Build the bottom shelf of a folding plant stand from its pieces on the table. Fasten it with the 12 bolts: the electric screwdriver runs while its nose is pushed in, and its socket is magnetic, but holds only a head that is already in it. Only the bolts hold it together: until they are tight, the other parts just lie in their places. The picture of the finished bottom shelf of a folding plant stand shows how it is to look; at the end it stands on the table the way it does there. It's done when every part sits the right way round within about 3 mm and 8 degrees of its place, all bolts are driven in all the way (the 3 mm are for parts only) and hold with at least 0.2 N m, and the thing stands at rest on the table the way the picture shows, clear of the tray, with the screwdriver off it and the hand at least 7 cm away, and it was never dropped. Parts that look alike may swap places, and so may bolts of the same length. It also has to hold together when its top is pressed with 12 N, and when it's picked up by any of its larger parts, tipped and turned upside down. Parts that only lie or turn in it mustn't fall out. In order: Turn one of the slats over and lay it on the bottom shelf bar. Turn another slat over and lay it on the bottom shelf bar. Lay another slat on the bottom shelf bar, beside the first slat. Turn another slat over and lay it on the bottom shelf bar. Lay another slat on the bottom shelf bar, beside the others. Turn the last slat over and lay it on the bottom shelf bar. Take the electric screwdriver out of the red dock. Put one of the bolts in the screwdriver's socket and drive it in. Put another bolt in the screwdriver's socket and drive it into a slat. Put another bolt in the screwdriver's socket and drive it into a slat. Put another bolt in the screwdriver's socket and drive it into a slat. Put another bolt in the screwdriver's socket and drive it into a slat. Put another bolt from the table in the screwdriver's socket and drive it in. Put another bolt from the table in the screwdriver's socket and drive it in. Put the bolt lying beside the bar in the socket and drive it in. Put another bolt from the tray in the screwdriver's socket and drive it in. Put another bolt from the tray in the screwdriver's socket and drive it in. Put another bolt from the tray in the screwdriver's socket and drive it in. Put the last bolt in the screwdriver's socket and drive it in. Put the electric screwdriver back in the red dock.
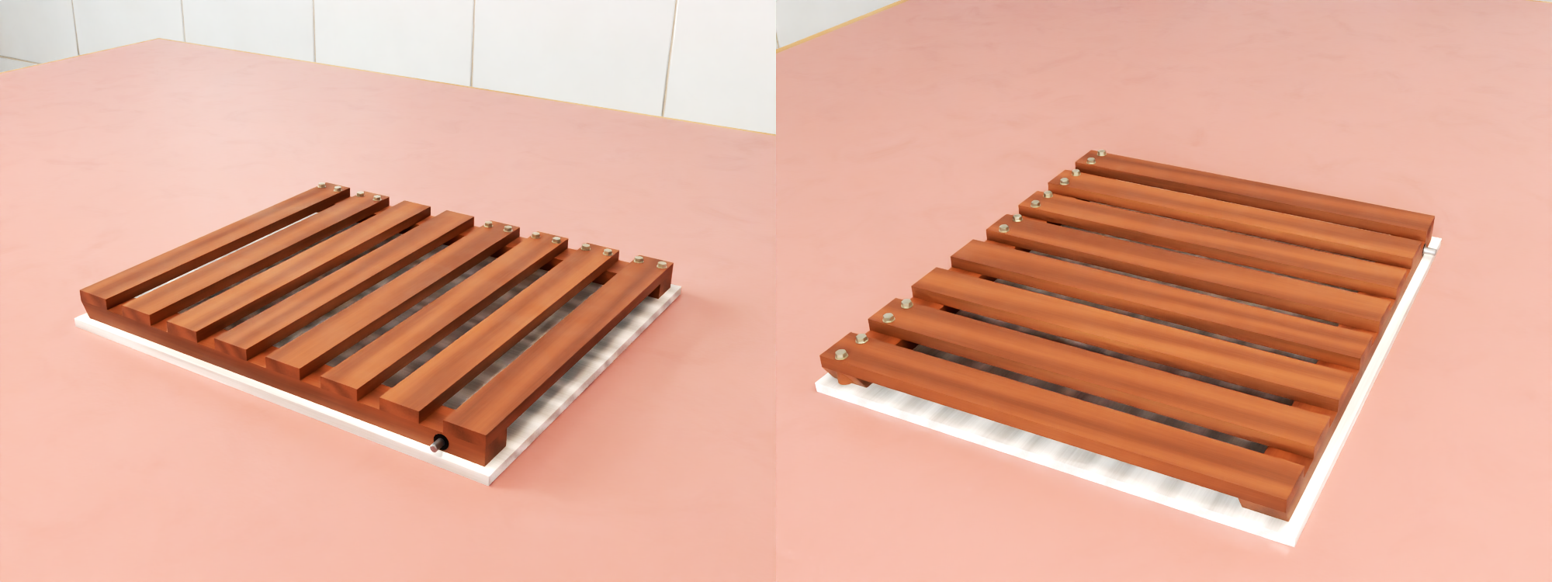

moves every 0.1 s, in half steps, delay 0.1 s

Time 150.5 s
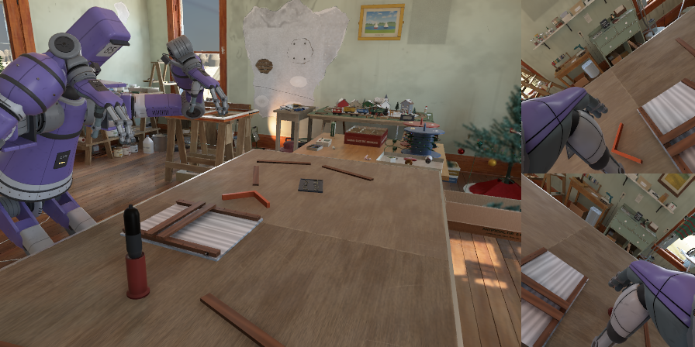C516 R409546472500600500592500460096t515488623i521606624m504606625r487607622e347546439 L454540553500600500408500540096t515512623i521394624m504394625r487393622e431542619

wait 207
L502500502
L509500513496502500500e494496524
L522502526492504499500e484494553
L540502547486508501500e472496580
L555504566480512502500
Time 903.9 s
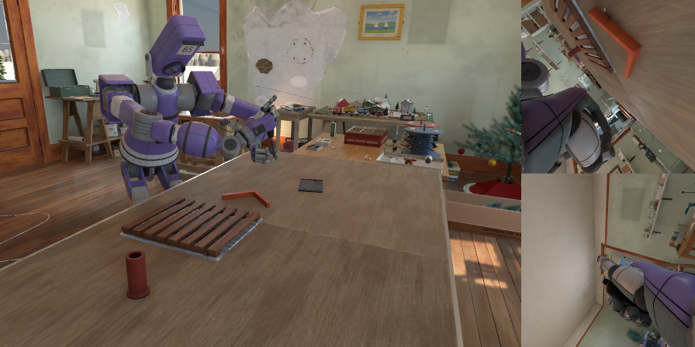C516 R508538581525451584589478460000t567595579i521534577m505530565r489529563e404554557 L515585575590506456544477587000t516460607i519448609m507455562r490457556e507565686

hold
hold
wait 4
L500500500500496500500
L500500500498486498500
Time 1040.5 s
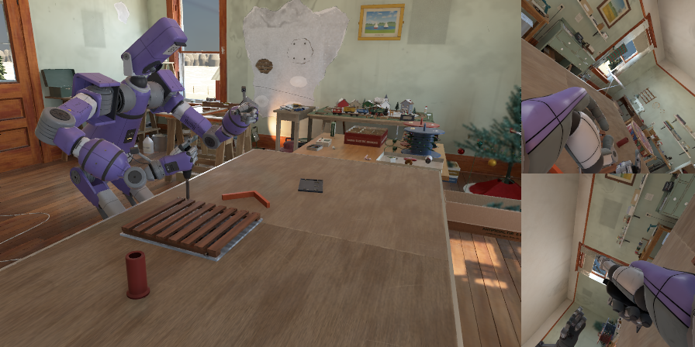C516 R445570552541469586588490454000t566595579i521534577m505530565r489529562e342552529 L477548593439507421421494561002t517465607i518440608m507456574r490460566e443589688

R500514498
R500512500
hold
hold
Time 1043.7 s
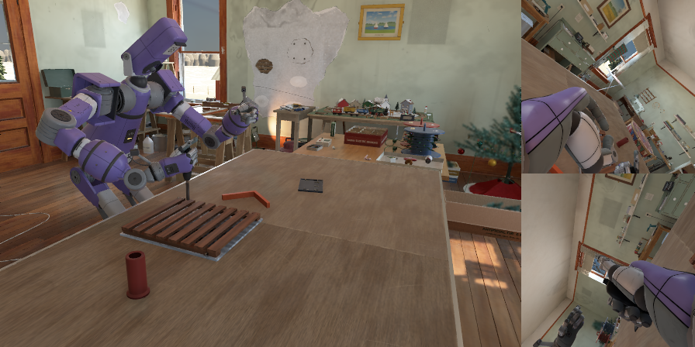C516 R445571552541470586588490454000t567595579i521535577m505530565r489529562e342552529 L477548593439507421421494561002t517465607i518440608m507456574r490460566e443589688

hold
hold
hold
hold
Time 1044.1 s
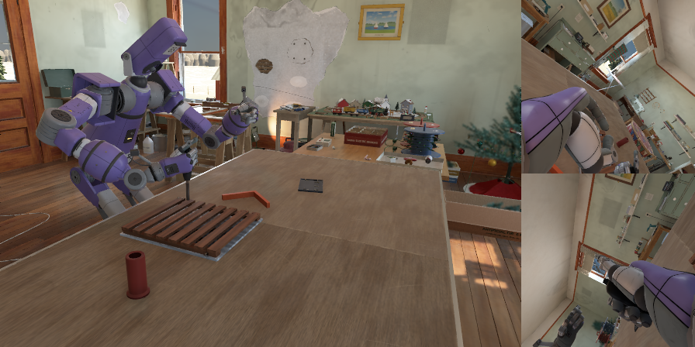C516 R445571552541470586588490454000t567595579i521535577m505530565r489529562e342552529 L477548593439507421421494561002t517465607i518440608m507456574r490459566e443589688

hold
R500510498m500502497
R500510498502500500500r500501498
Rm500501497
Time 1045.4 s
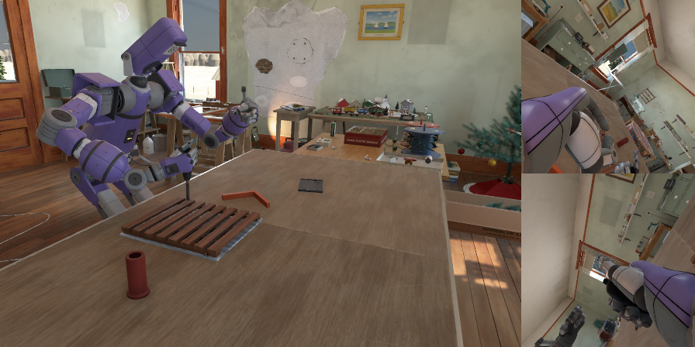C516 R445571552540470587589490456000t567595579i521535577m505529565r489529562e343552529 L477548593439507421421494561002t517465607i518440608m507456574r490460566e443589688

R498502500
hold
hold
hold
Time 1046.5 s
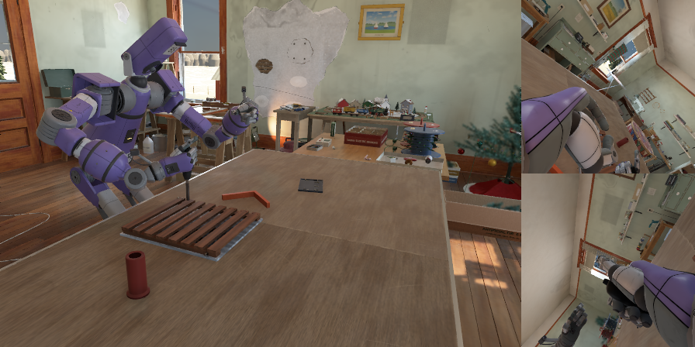C516 R444570552538469587590490457000t567595579i521534577m505529565r489529562e343552529 L477548593439507421421494561002t517465607i518440608m507456574r490460566e443589688

hold
hold
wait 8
R500496502
R500488502
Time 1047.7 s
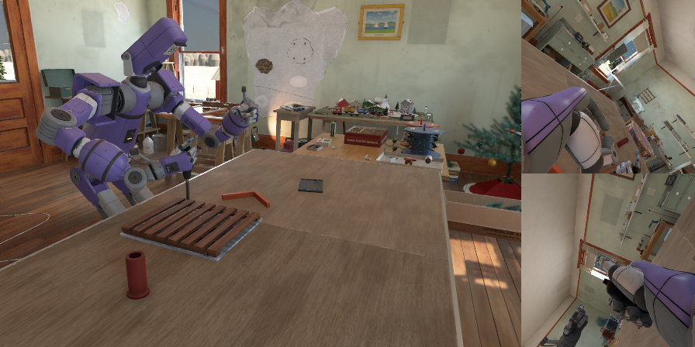C516 R444570552538469587590490457000t566595579i521534577m505529565r489529562e342552529 L477548593439507421421494561002t517465607i518440608m507456574r490460566e443589688

R500474500
R500460500
R500456498
R500462500
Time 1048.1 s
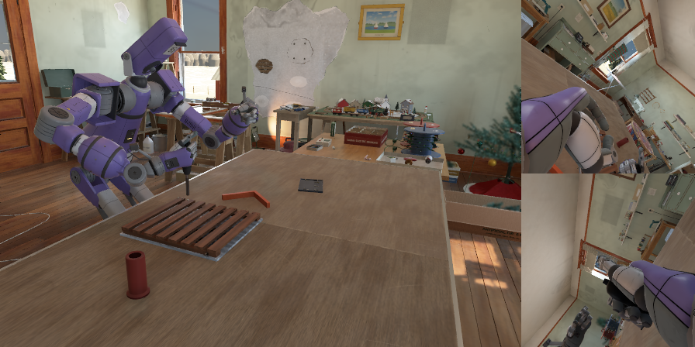C516 R444565552538469587590491457000t566595579i521534577m505529565r489529562e340550529 L477548593439507421421494561002t517465607i518440608m507456574r490459566e443589688

R500478500
hold
R500498500
hold
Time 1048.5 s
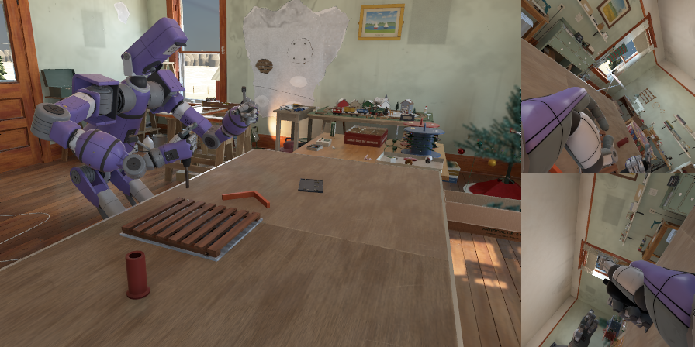C516 R444559552538469587590490457000t566595579i521534577m505529565r489529562e339548528 L477548593439507421421494561002t517465607i518440608m507456574r490460566e443589688

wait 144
B502502498
B507506494
B514512487
B522519480
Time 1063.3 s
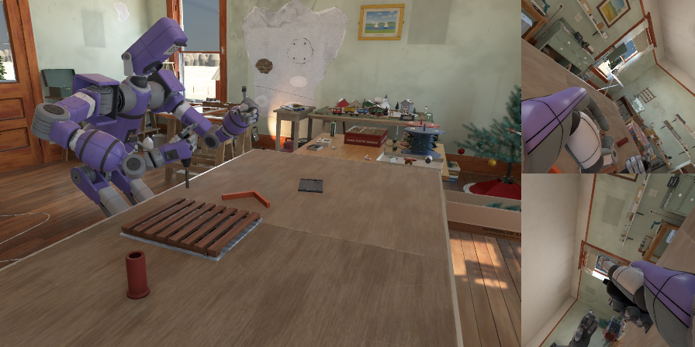C516 R444559551539469587590490456000t566595579i521534577m505529565r489529562e339548529 L478548592439507421421494561002t517465607i518440608m507456574r490460566e445589688

B529525474
B534529470
B537532467
B539533465
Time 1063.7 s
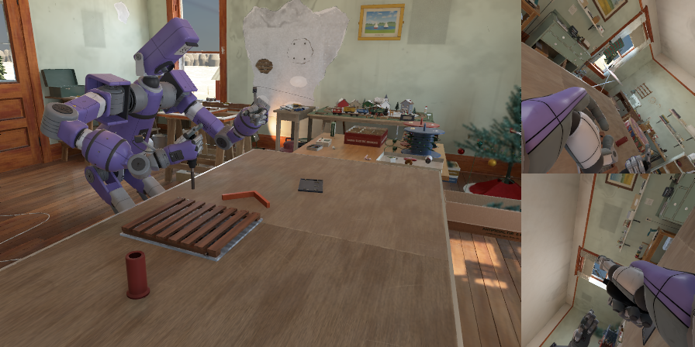C516 R451559548545469584586490450000t566595579i521534577m505529565r489529562e344548533 L487548587433507426426494567002t517465607i518440608m507456574r490460566e461589684

B539533465
B537532466
R498498500 B535530468
B530525473
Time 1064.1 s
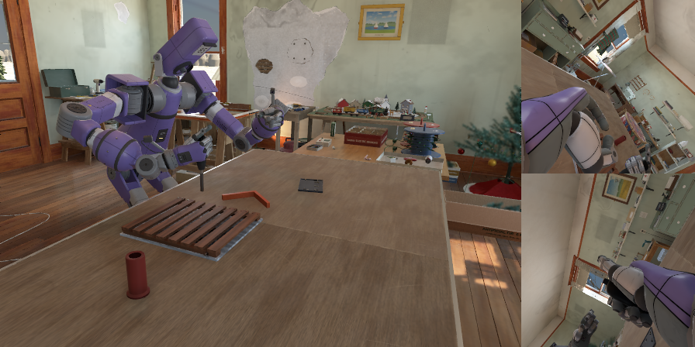C516 R461559543553469578580491441000t566595579i521534577m505529565r489529562e353548539 L500548577426507433433494574002t517465607i518440608m507456574r490460566e484589677

B524520479
B517515484
B509508491
hold
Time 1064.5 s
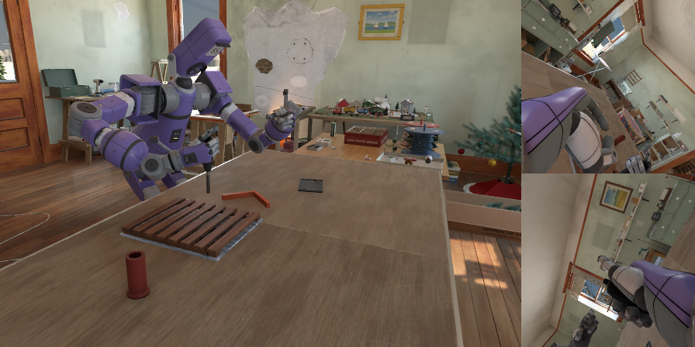C516 R466559539558469575577491436000t566595579i521534577m505529565r489529562e358548543 L508549571422507438438494578002t517465607i518440608m507456574r490459566e499589671

hold
hold
hold
hold
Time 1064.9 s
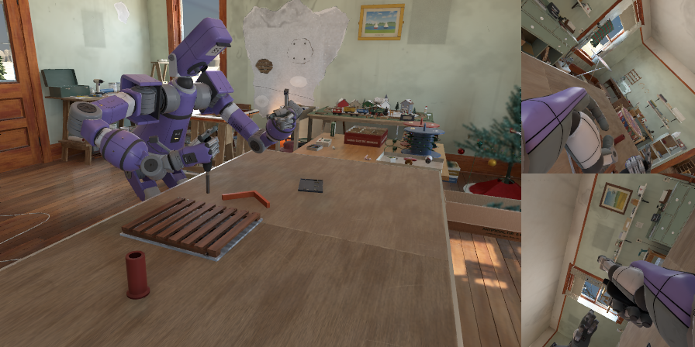C516 R466559538559469574576490436000t566595579i521534577m505529565r489529562e358548543 L508548570421507439439494579002t517465607i518440608m507456574r490459566e500589671

hold
hold
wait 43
L502502502t500499499i500502500
L508508507500502494500i500502499r500500499
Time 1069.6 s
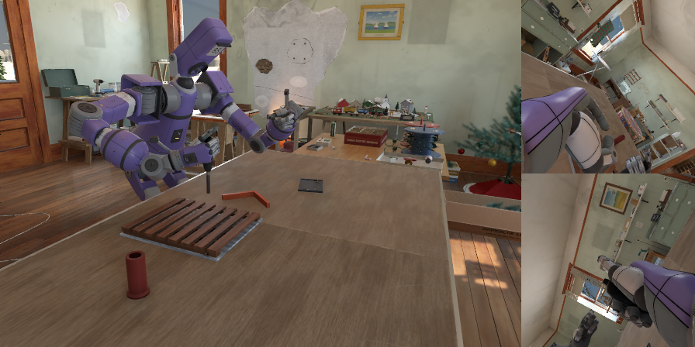C516 R466559538559469574576490436000t566595579i521534577m505529565r489529562e358548543 L509548570421507439439494579002t517465607i518440608m507456574r490459566e500589671

L517516513503506486500t501496498i501504498m500500498r500500497
L531526520506510476500t501495497i501505497m500500497
L538534525508514471500i501504498m500500497r500500497
L542540527509516467500m500500497r500500497
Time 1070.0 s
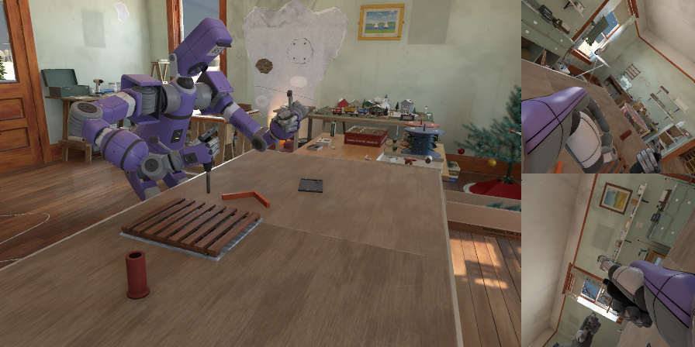C516 R466559538559469574576490436000t566595579i521534577m505529565r489529562e358548543 L513553573420519444443499582000t518461604i519445605m507456571r490459563e502587672

L542540527509516467500t499503503i499497503m499500502r500500503
L540540527509516467500m500501503
L540540527509516465500
L542540527509514465500m500500502
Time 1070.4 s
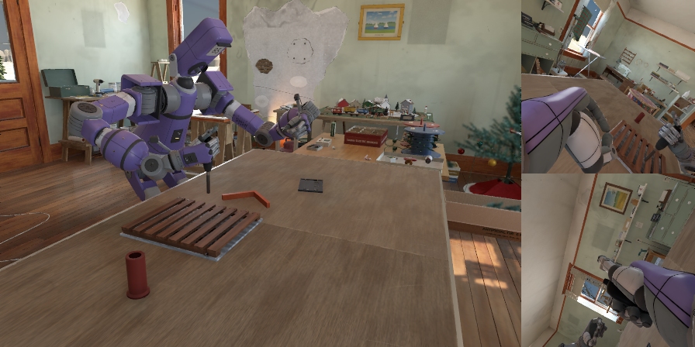C516 R467559538559469574576490436000t566595579i521534577m505529565r489529562e358548543 L522563580421542455454507588000t517463606i518443608m506457573r490460565e507581674

L546542530509514465500t500501500
L544544529509516467500
L540544529509516467500
L540542531509514465500
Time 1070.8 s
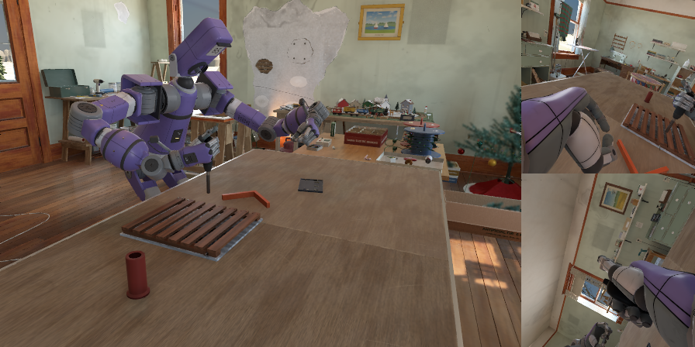C516 R466559538559469574576490436000t566595579i521534577m505529565r489529562e358548543 L531572585428561465465511593000t517464607i518442608m506457574r490459566e511575674

L540542531509514465500
L540542529509516467500
L540542527509516467500
L540538525507514466500
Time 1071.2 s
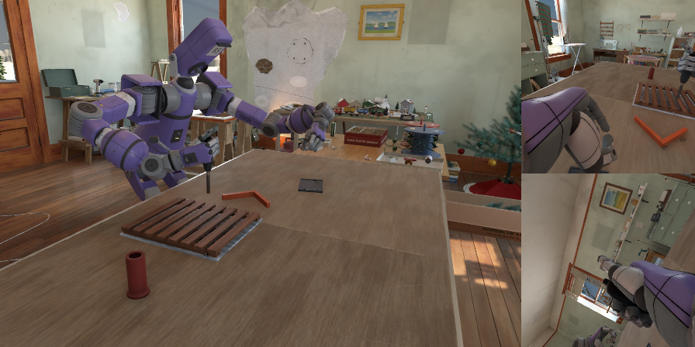C516 R466559538559469574576490436000t566595579i521534577m505529565r489529562e358548543 L541583593445581479480512597000t517464606i518442608m506457574r490459566e513571675

L538538525509514467500
L540540527509516465500
L540542529509516465500
L538540529509514467500
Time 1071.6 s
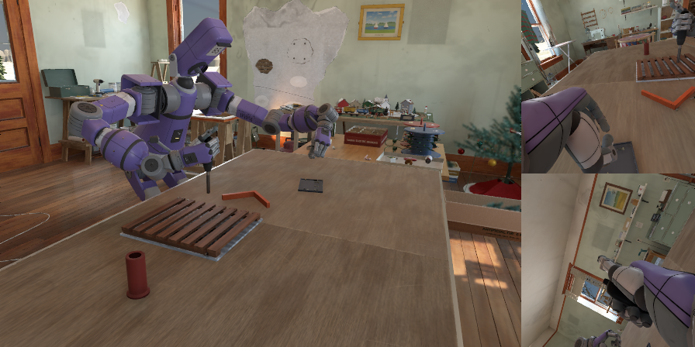C516 R466559538559469574576490436000t566595579i521534577m505529565r489529562e358548543 L549591599463592488493510599000t517464606i518442608m506457574r490459566e515567675

L536540529509514467500
L534544531507514466500
L532548531506514468500
L526552524506512474500
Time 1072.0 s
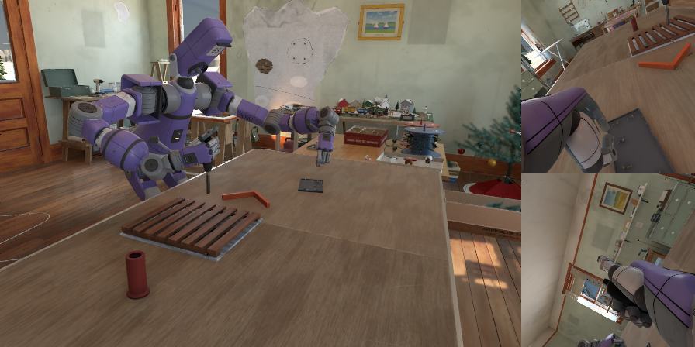C516 R466559538559469574576490436000t566595579i521534577m505529565r489529562e358548543 L559602606489599497507504600000t517464606i518442608m506457574r490459566e515568678

L517552513505508482500
L508546505503504490500
L502538500
L500520500
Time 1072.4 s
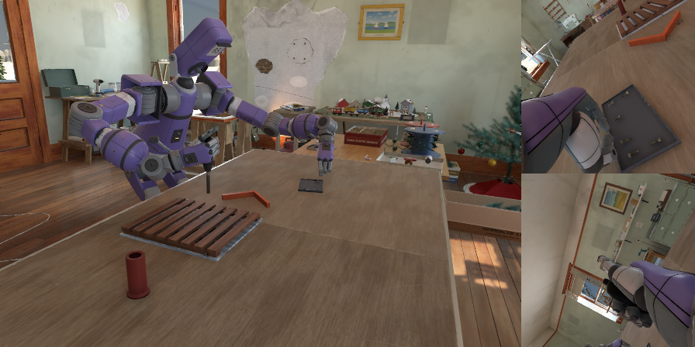C516 R466559538559469574576491436000t566595579i521534577m505529565r489529562e358548543 L563611609500600500512500599000t517464606i518442608m506457574r490459566e514571680

hold
hold
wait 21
L500502500
L494510504
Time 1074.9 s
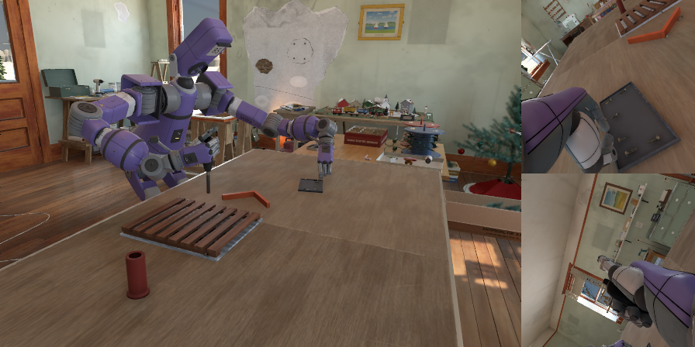C516 R466559538559469574576490436000t566595579i521534577m505529565r489529562e358548543 L563614609500600500512500599000t517464606i518442608m506457574r490459566e513572680

L485518509
L483520511
L483522509
L490520503
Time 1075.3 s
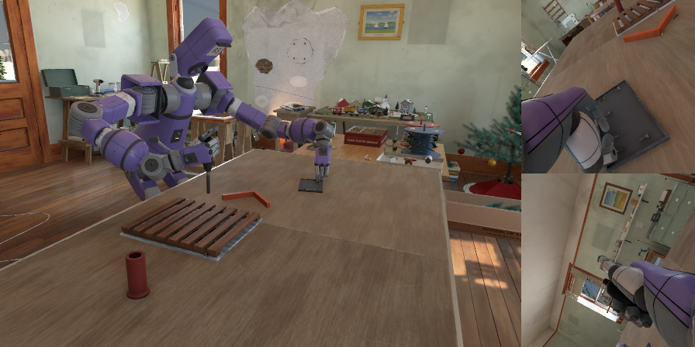C516 R466559538559469574576490436000t566595579i521534577m505529565r489529562e358548543 L560617610500600500512500599000t517464606i518442608m506457574r490459566e512575682

L496516502
L498512500
L500508500
L500504500
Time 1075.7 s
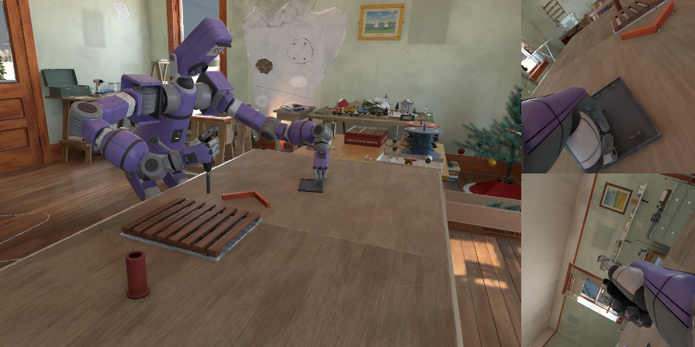C516 R466559538559469574576490436000t566595579i521534577m505529565r489529562e358548543 L559621611500600500512500599000t517464606i518442608m506457574r490459566e511577684

hold
hold
Li500499500
hold
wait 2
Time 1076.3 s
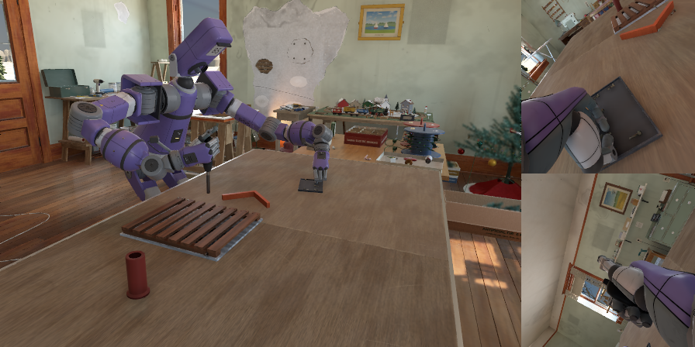C516 R466559538559469574576490436000t566595579i521534577m505529565r489529562e358548543 L559621611500600500512500599000t517464606i518442607m506456574r490459566e511577684

hold
hold
L500500500t500499500i500500501
Lt500495500i500504501
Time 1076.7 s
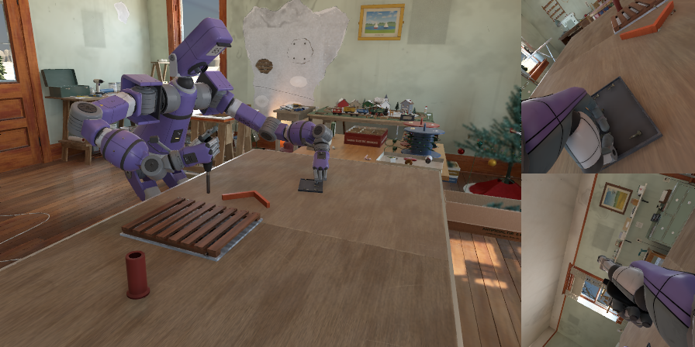C516 R466559538559469574576490436000t566595579i521534577m505529565r489529562e358548543 L559621611500600500512500599000t517464606i519442607m506456574r490459566e511577684

hold
Li500505500
Lt500497500i500505500
Lt500500499i500502499
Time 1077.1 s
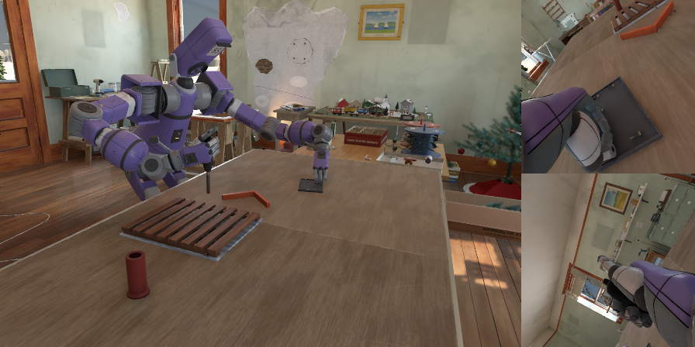C516 R466559538559469574576490436000t566595579i521534577m505529565r489529562e358548543 L559621611500600500512500599000t517460606i519445608m506457574r490459566e511577683

Lt501497498i501504498m500500498r500500498
Lt501495496i501505496m500500497r500500497
Lm500500497
Li501505497m500500497r500500497
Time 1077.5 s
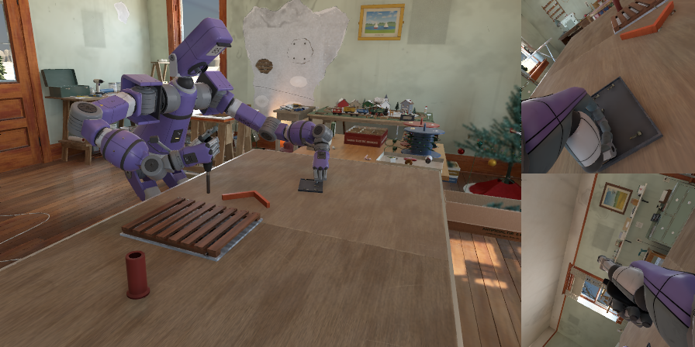C516 R466559538559469574576490436000t566595579i521534577m505529565r489529562e358548543 L559621611500600500512500599000t518460606i519447608m506456572r490459564e511577683

Lm500500497r500500497
Lm500500497
Lm500500497r500500497
L500498500m500500497
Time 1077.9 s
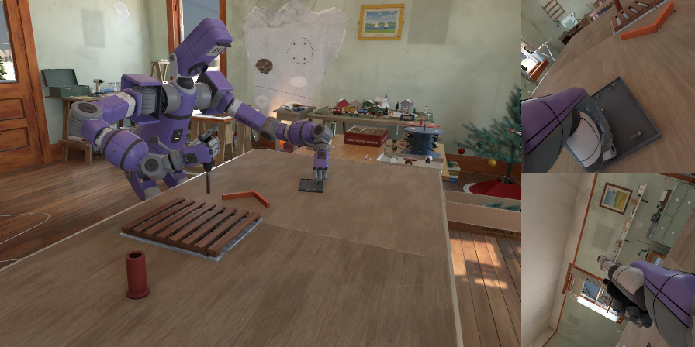C516 R466559538559469574576490436000t566595579i521534577m505529565r489529562e358548543 L559621611500600500512500599000t518459606i519447608m506456568r490459561e511577684

L500494500m500500497r500499497
L500486500m500500497r500499497
L498480502
L498478502m500499498r500499498
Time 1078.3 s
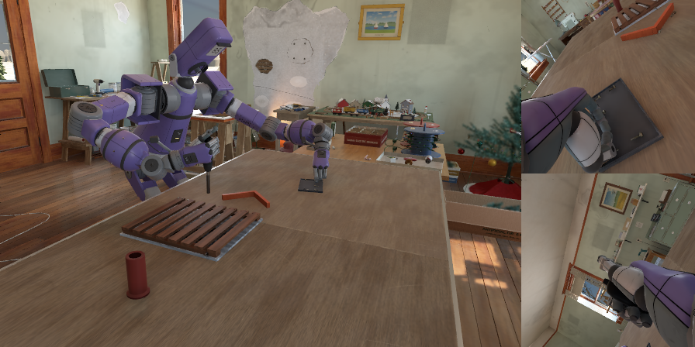C516 R467559538559469574576490436000t566595579i521534577m505529565r489529562e358548543 L559619611500600500512500599000t518459606i519447608m507456565r490458557e512577684

L498478500
L500484500r500499499
Lr500499500
L500498500
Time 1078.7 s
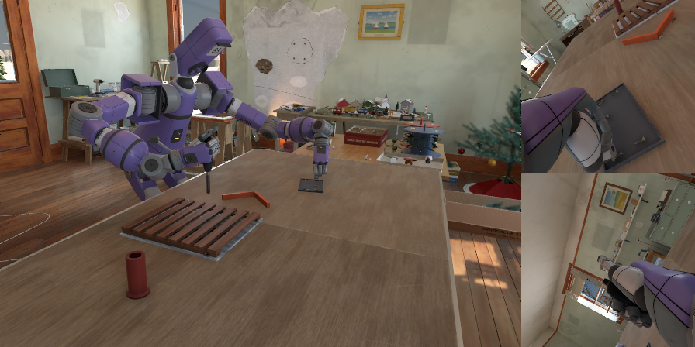C516 R466559538559469574576490436000t566595579i521534577m505529565r489529562e358548543 L559615611500600500512500599000t518459606i519447608m506455563r490457555e512576684

hold
hold
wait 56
Lt500495498
hold
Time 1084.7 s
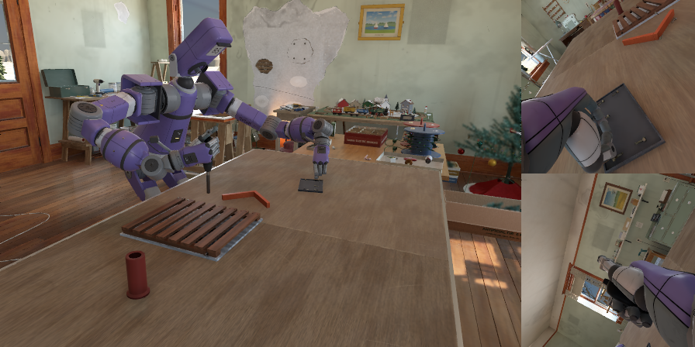C516 R466559538559469574576490436000t566595579i521534577m505529565r489529562e358548543 L559615611500600500512500599000t518459606i519447608m506455563r490457556e512576684

Li501506497
Lt501491495i502509494
Lt501489494i502511493
Lt502489493
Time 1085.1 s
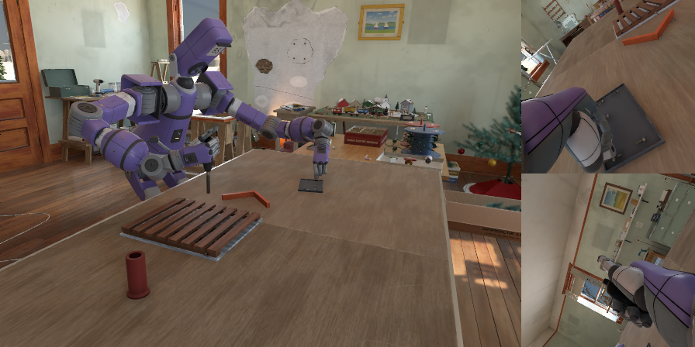C516 R466559538559469574576490436000t566595579i521534577m505529565r489529562e358548543 L559615611500600500512500599000t517459606i519447608m507455563r490457556e512576684

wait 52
Lt502489493
hold
hold
hold
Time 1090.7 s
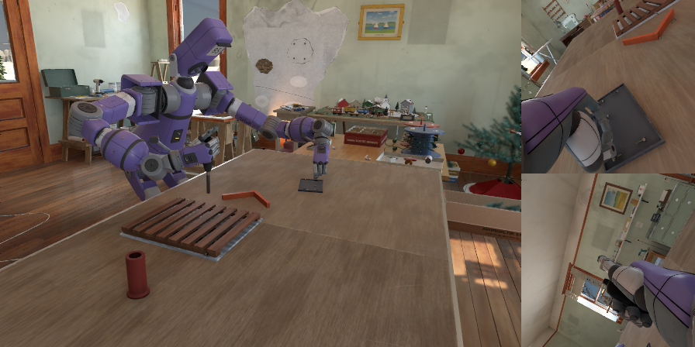C516 R466559538559469574576490436000t566595579i521534577m505529565r489529562e358548543 L559615611500600500512500599000t518459606i520447608m507455563r490457556e512576684

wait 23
Lt503487492i502512491
Li502513491
hold
hold
hold
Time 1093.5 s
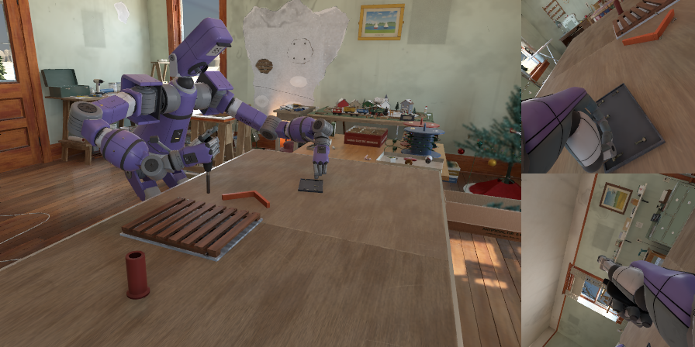C516 R466559538559469574576490436000t566595579i521534577m505529565r489529562e358548543 L559615611500600500512500599000t518459606i519447608m507455563r490457556e512576684

hold
hold
hold
hold
hold
hold
hold
hold
hold
hold
hold
hold
hold
hold
hold
Lt502487492
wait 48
Lt501487492
hold
hold
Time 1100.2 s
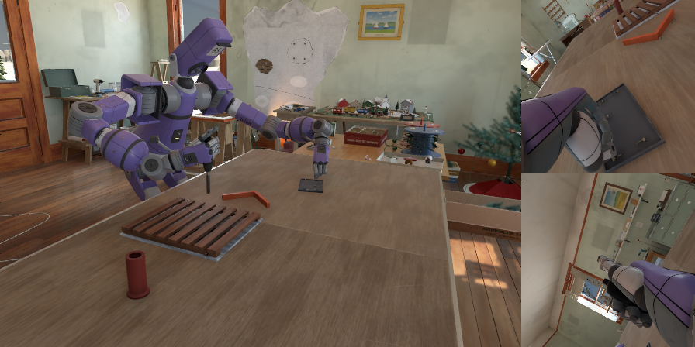C516 R466559538559469574576490436000t566595579i521534577m505529565r489529562e358548543 L559615611500600500512500599000t518459606i519447608m507455563r490457556e512576684

hold
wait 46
L500490500
L500476500
L488464495498506494500e507490515
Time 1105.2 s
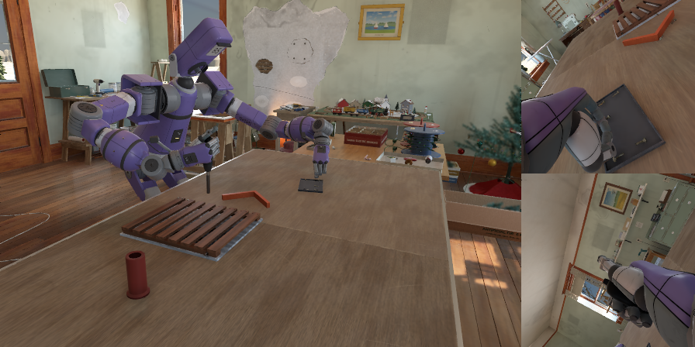C516 R467559538559469574576490436000t566595579i521534577m505529565r489529562e358548543 L559614611500600500512500599000t518459606i519447608m507455563r490457556e512575684

L471460490497512484500
L457468487494518475500
L453482484492522473500
L451490480492522473500
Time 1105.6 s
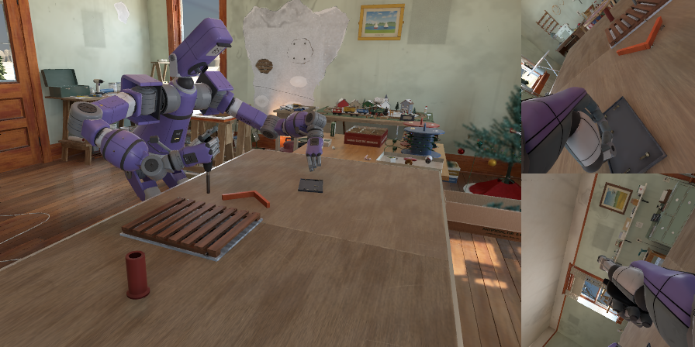C516 R466559538559469574576490436000t566595579i521534577m505529565r489529562e358548543 L553606608514599496522501597000t518459606i519447608m507455563r490457556e513575689

L449492480492522473500
L447492480492522471500
L451490480492522471500
L451490480492522471500
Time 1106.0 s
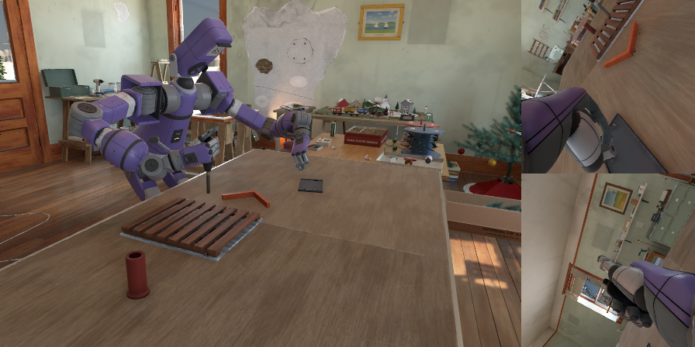C516 R466559538559469574576490436000t566595579i521534577m505529565r489529562e358548543 L544605604531594488536500593000t518459606i519447608m507455563r490457556e510579695

L449492480492522471500
L451494480494522473500
L451492482494522473500
L451492482492522471500
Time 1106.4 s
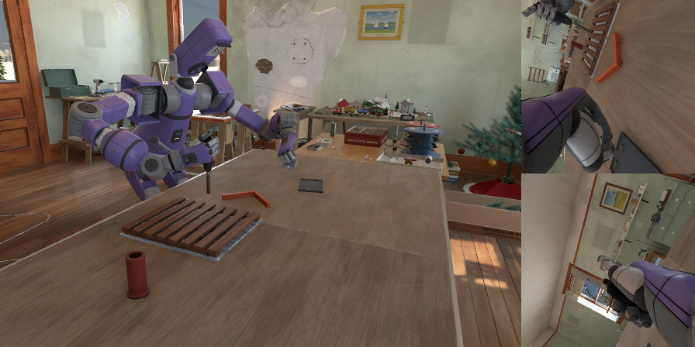C516 R466559538559469574576490436000t566595579i521534577m505529565r489529562e358548543 L533602599549584475552494585000t518459606i519447608m507455563r490457556e509582697

L453492482492522471500
L453494482492522471500
L451494480492522471500
L451494480492522471500
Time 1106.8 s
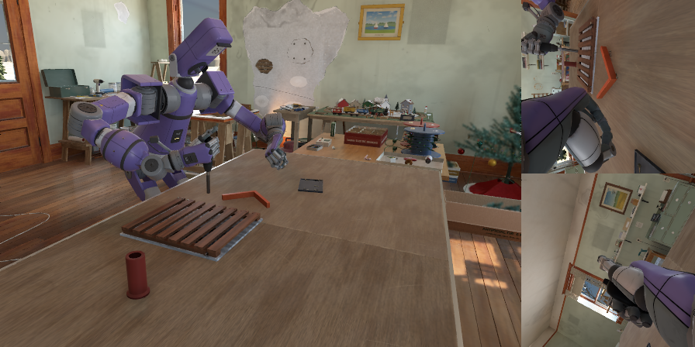C516 R466559538559469574576490436000t566595579i521534577m505529565r489529562e358548543 L524600595560572464562487577000t518459606i519447608m507455563r490457556e507584699

L453494480492522473500
L453494482492522471500
L453492484492522471500
L453492484492522471500
